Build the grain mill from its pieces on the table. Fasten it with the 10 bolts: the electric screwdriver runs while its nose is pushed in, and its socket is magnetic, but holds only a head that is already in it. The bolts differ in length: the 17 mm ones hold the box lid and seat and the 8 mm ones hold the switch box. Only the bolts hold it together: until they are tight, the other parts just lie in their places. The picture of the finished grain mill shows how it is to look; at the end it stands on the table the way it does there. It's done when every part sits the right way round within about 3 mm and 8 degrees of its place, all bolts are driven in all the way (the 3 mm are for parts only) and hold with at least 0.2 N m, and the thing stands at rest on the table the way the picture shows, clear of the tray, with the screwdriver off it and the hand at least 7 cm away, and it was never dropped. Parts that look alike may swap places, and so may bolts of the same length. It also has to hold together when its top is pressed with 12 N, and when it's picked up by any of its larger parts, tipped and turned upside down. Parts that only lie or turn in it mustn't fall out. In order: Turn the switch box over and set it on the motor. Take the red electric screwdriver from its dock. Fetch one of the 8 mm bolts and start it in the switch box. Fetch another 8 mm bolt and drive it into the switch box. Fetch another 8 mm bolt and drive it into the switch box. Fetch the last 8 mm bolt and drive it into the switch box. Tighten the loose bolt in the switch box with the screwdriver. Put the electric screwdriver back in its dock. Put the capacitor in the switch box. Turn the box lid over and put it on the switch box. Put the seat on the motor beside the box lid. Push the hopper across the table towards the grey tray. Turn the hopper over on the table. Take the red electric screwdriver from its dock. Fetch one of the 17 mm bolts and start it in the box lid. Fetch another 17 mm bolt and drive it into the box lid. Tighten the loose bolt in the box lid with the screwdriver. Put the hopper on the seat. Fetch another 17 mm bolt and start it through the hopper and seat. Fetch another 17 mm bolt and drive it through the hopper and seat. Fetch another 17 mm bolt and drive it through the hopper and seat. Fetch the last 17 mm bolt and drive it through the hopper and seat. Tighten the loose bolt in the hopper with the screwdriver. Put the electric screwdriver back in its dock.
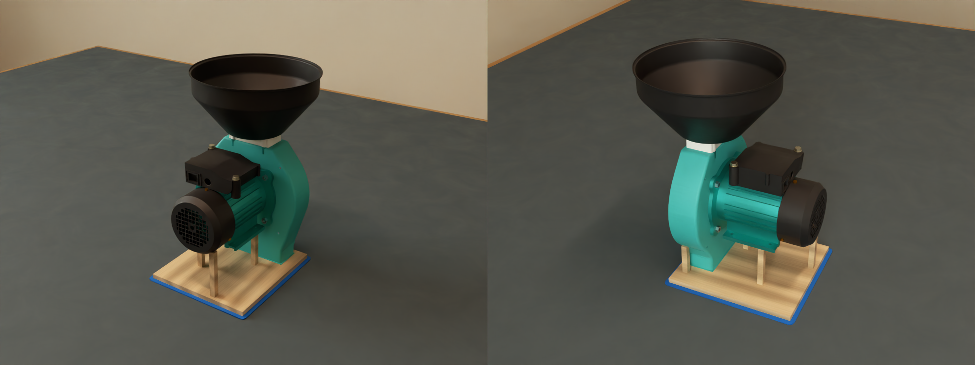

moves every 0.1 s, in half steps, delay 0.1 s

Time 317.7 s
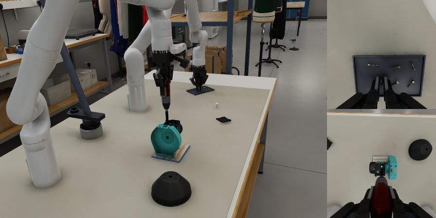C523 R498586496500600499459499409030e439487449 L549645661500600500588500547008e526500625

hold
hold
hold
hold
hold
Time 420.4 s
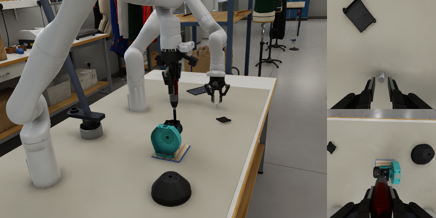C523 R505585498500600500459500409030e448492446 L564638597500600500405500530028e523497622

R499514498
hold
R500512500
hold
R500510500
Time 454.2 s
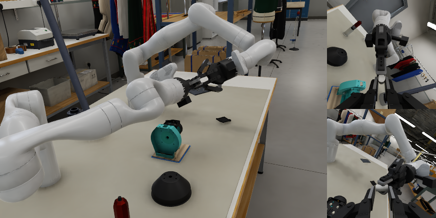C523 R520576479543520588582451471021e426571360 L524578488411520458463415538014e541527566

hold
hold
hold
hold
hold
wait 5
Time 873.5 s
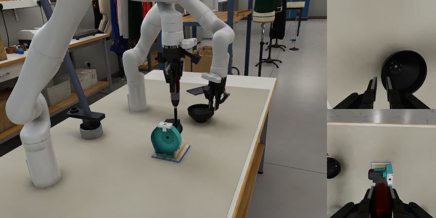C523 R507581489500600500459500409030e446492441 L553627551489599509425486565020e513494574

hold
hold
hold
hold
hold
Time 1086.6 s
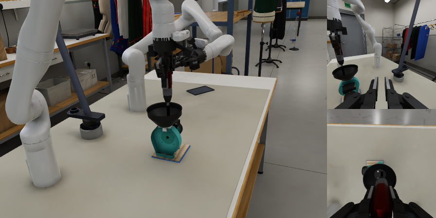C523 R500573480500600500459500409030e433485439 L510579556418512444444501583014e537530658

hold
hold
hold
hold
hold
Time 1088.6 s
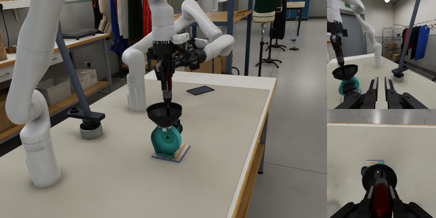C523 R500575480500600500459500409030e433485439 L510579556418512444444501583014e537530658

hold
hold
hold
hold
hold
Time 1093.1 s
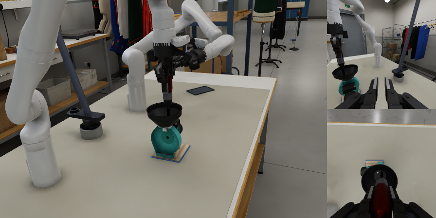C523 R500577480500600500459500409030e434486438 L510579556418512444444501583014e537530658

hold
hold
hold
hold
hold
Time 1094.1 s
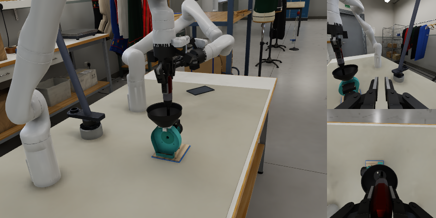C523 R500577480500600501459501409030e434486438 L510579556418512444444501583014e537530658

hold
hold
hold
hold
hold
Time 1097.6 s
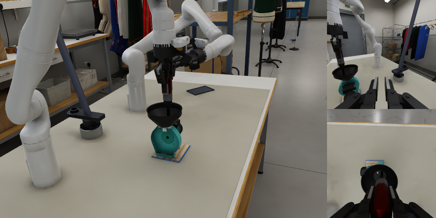C523 R500578480500600500459500409030e434486438 L510579556418512444444501583014e537530658

hold
hold
hold
hold
hold
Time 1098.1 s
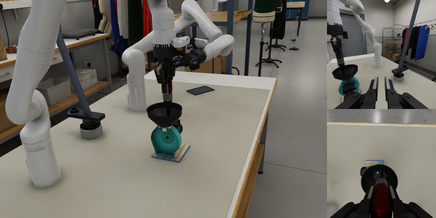C523 R500578480500600500459500409030e434486438 L510579556418512444444501583014e537530658

hold
hold
hold
hold
hold
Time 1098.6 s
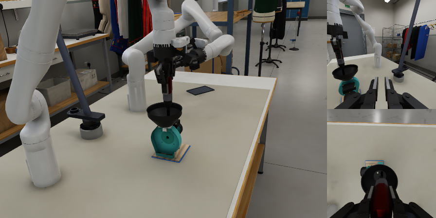C523 R500578480500600500459500409030e434486438 L510579556418512444444501583014e537530658

hold
hold
hold
hold
R500506500
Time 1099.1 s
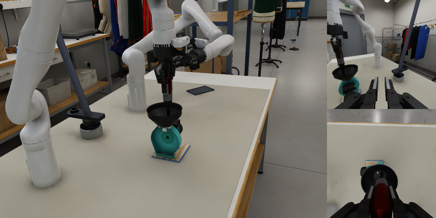C523 R500578480500600500459500409030e434486438 L510579556418512444444501583014e537530658

R500496500
R500484500
R503476507
R507468516
R508484523
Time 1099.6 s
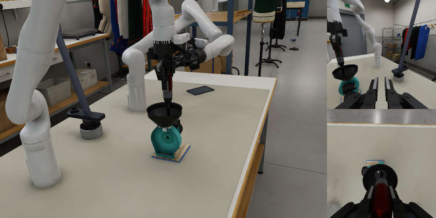C523 R500574481500600501459501409030e434486438 L510579556418512444444501583014e537530658

R507502521
R506506513
hold
hold
hold
hold
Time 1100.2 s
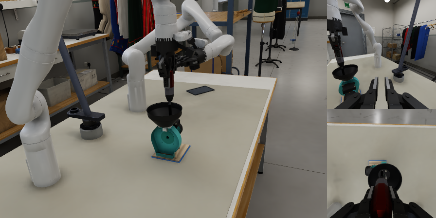C523 R502574484500600501459501409030e437487440 L510579556418512444444501583014e537530658

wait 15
R500500500
R501502497
hold
R501502497
R499502498
R497502499
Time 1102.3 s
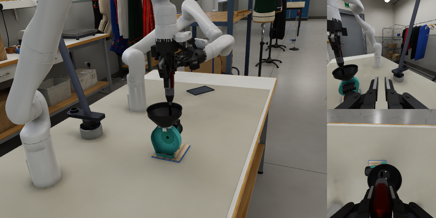C523 R502574484500600501459501409030e437487440 L510579556418512444444501583014e537530658

hold
R498500501
R500500500
hold
hold
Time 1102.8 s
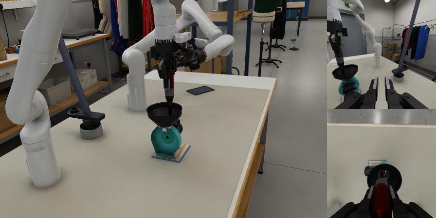C523 R502575484500600501459501409030e436486440 L510579556418512444444501583014e537530658

hold
hold
hold
hold
hold
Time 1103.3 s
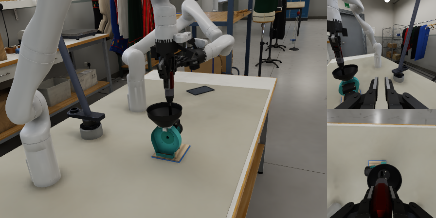C523 R502575484500600501459501409030e436486440 L510579556418512444444501583014e537530658

hold
hold
R500502500
R500504500
R500506500
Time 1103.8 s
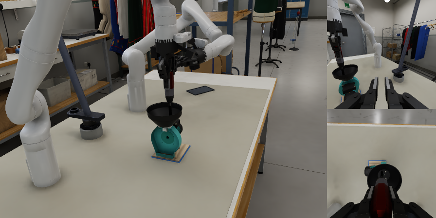C523 R502575484500600501459501409030e436486440 L510579556418512444444501583014e537530658

R500508500
R500508500
R500510500
R500512500
R500512500
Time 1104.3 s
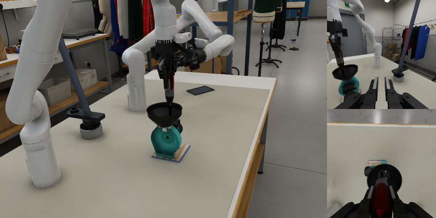C523 R502575484500600500459500409030e437487440 L510579556418512444444501583014e537530658

R498512501
R498510501
R500512500
R500514500
R500516500
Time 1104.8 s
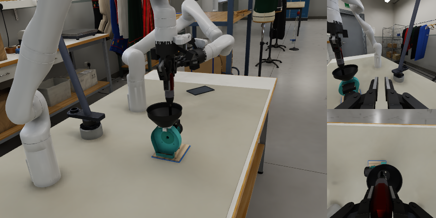C523 R502576484500600500459500409030e437486440 L510579556418512444444501583014e537530658

R500516500
R500518500
hold
hold
hold
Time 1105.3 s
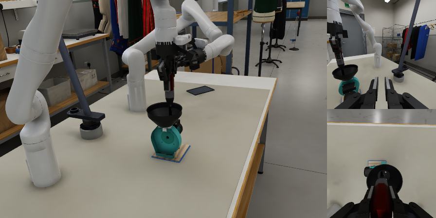C523 R502577484500600500459500409030e437487440 L510579556418512444444501583014e537530658

hold
hold
hold
hold
hold
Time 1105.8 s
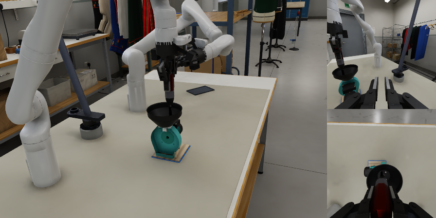C523 R502577484500600500459500409030e437487440 L510579556418512444444501583014e537530658

hold
hold
hold
hold
hold
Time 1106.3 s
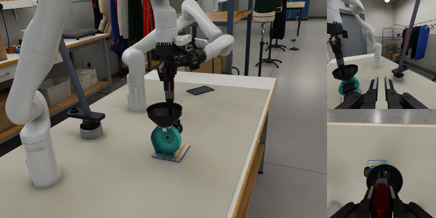C523 R502577484500600500459500409030e437487440 L510579556418512444444501583014e537530658

hold
hold
hold
hold
hold
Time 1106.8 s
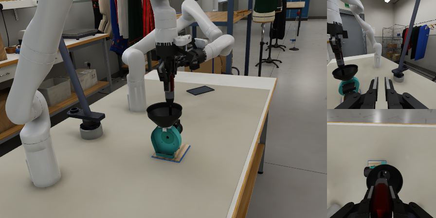C523 R502577484500600500459500409030e437487440 L510579556418512444444501583014e537530658

hold
hold
hold
hold
hold
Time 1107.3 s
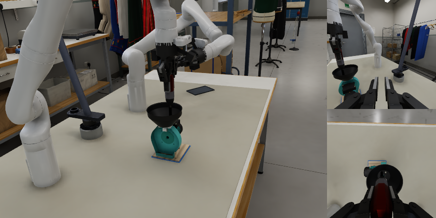C523 R502577484500600500459500409030e437487440 L510579556418512444444501583014e537530658

hold
hold
hold
hold
hold
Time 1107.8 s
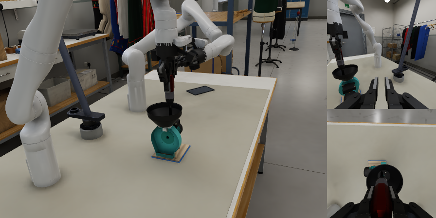C523 R502577484500600500459500409030e437487440 L510579556418512444444501583014e537530658

hold
hold
hold
hold
hold
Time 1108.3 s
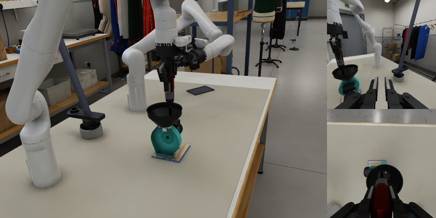C523 R502578484500600500459500409030e437487440 L510579556418512444444501583014e537530658

hold
hold
hold
hold
hold
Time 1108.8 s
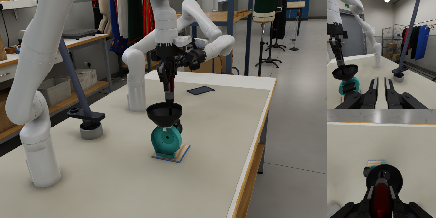C523 R502578484500600500459500409030e437487440 L510579556418512444444501583014e537530658

hold
hold
hold
hold
hold
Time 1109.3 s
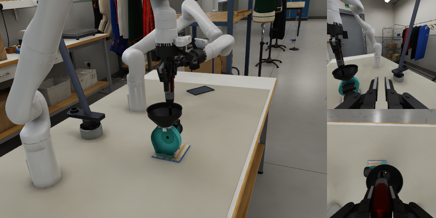C523 R502578484500600500459500409030e437487440 L510579556418512444444501583014e537530658

hold
hold
hold
hold
hold
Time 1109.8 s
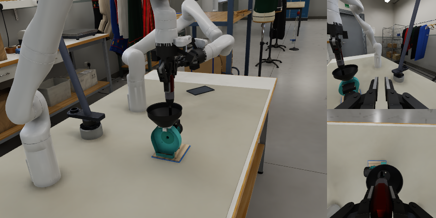C523 R502578484500600500459500409030e437487440 L510579556418512444444501583014e537530658

hold
hold
hold
hold
hold
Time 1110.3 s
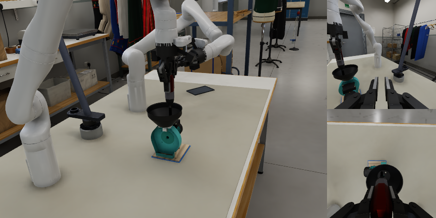C523 R502578484500600500459500409030e437487440 L510579556418512444444501583014e537530658

hold
hold
R500502500
R500492500
R495482502
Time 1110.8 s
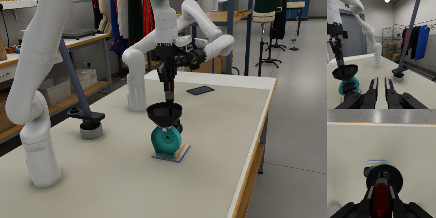C523 R502577484500600500459500409030e437487440 L510579556418512444444501583014e537530658

R487478506
R473476514e483490501
R464488518
R462498517
R473506512
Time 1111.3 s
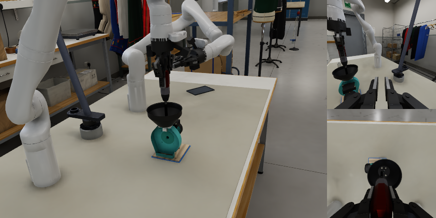C523 R497574486500600501459500409030e433485441 L510579556418512444444501583014e537530658

R487510506
hold
hold
R500498500
hold
hold
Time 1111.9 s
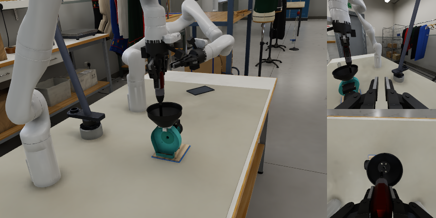C523 R493575488500600501459501409030e431483441 L510579556418512444444501583014e537530658

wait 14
R500500500
R500502500
R500504500
hold
R500502500
hold
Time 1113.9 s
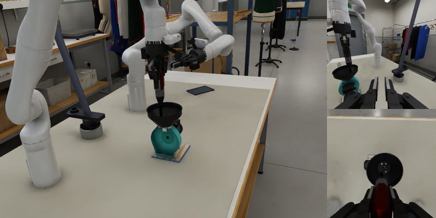C523 R493576488500600501459501409030e431484441 L510579556418512444444501583014e537530658

R500502500
hold
hold
hold
hold
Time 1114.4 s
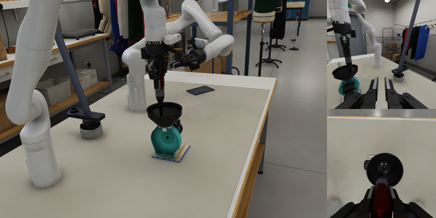C523 R493576488500600501459500409030e431484441 L510579556418512444444501583014e537530658

hold
hold
hold
hold
hold
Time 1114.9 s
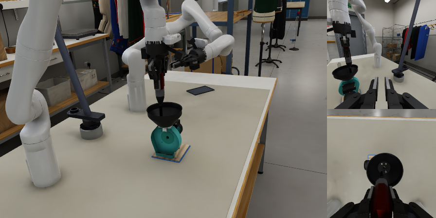C523 R493576488500600501459501409030e431484441 L510579556418512444444501583014e537530658

hold
hold
R502500499
R501496497
hold
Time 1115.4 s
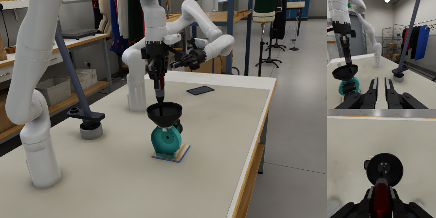C523 R493576488500600501459501409030e431484441 L510579556418512444444501583014e537530658

R502494499
hold
R501498502
hold
R500502500
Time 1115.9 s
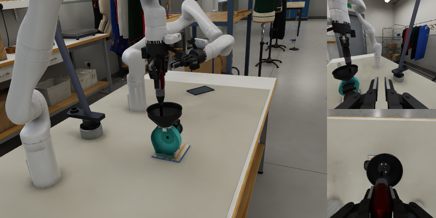C523 R493576488500600501459501409030e431484441 L510579556418512444444501583014e537530658

hold
hold
R500500500
hold
hold
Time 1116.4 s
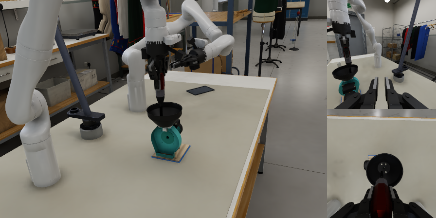C523 R493576488500600501459500409030e431484441 L510579556418512444444501583014e537530658

hold
hold
hold
hold
hold
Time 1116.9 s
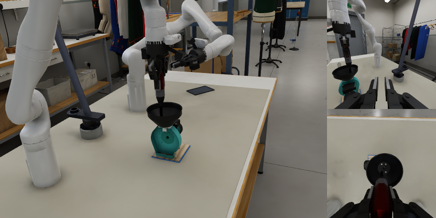C523 R493576488500600501459500409030e431484441 L510579556418512444444501583014e537530658

hold
hold
hold
hold
R502502499
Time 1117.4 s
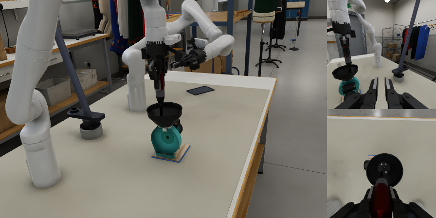C523 R493576488500600501459500409030e431484441 L510579556418512444444501583014e537530658

R502504499
R502506499
R500508500
R500508500
R500510500
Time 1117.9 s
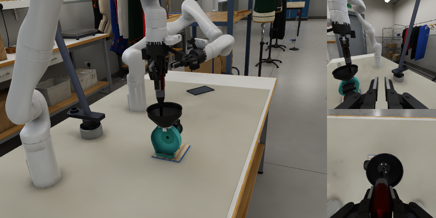C523 R493577488499600501459500409030e431484441 L510579556418512444444501583014e537530658

R500510500
R502512499
hold
hold
hold
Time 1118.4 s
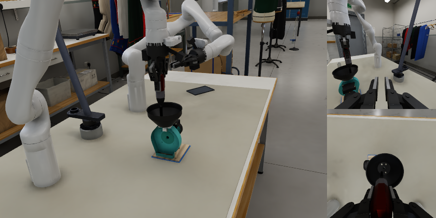C523 R493577488499600500460500408030e432484441 L510579556418512444444501583014e537530658

hold
hold
hold
hold
hold
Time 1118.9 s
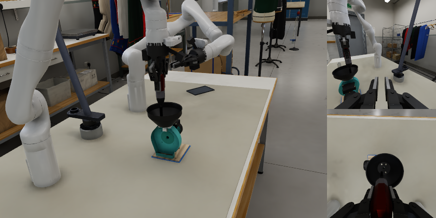C523 R494577488499600501459500409030e432484441 L510579556418512444444501583014e537530658

hold
hold
hold
hold
hold
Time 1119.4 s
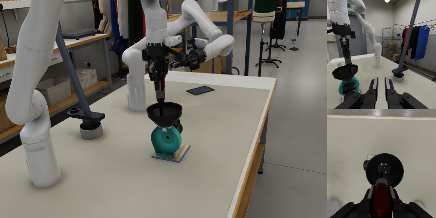C523 R494577488499600501459500409030e432484441 L510579556418512444444501583014e537530658

hold
hold
hold
hold
R500504500
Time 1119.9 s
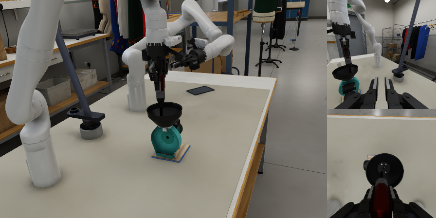C523 R494577488499600501459500409030e432484441 L510579556418512444444501583014e537530658

R499494498
R501484497
R507480490
R516476482
R524486470
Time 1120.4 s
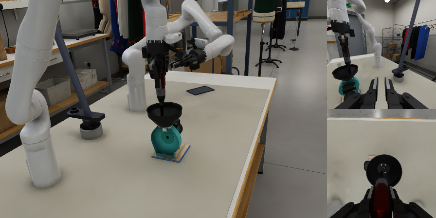C523 R494574486500600501459501409030e431484441 L510579556418512444444501583014e537530658

R529496463
R523504472e514510483
R512510488
R503508497
hold
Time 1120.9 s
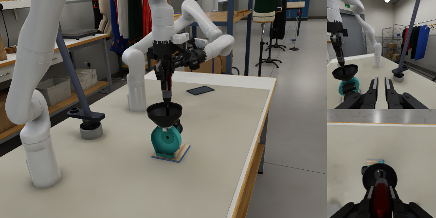C523 R500575480500600501459501409030e434485438 L510579556418512444444501583014e537530658

R500498500
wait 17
R501500497
R501502497
R501504497
hold
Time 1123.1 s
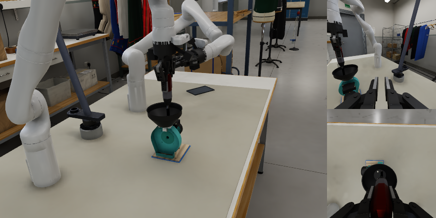C523 R500576480500600501459501409030e434486438 L510579556418512444444501583014e537530658

R501502502
R501502502
hold
hold
hold
